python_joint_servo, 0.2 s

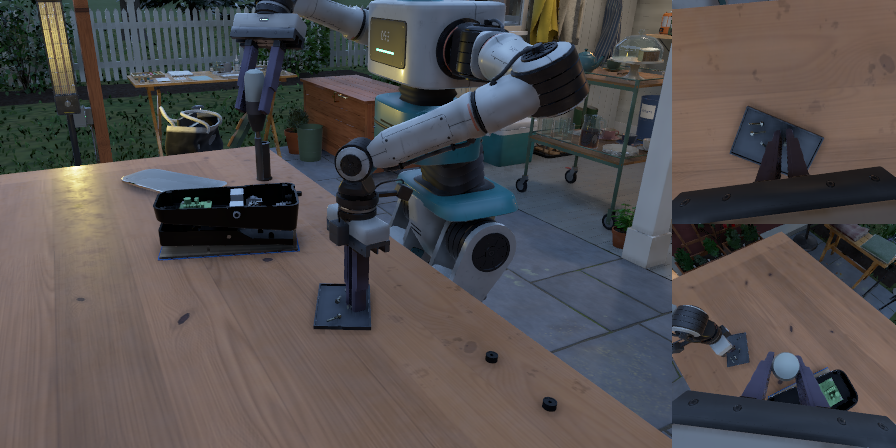R joints 109 -3 -86 79 -89 71 -145, 478 186 1090, 32 38 -87, 76 -65 0, 37. L joints 94 79 -122 115 -102 64 50, 350 388 775, 0 0 -100, -20 98 0, 9. Torso joints 349. Base. Camera 646 1205 1282, -28 -88 -38, -95 30 0
right.servo_j([1.901, -0.052, -1.501, 1.373, -1.546, 1.245, -2.523])
right.gripper.move(0.037)
left.servo_j([1.644, 1.371, -2.137, 2.007, -1.779, 1.118, 0.881])
left.gripper.move(0.009)
torso.move(0.349)
base.move(0.000, 0.000, 0.000)

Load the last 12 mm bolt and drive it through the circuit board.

right.servo_j([1.902, -0.052, -1.500, 1.373, -1.545, 1.247, -2.523])
right.gripper.move(0.027)
left.servo_j([1.641, 1.373, -2.139, 2.008, -1.783, 1.115, 0.881])
left.gripper.move(0.000)
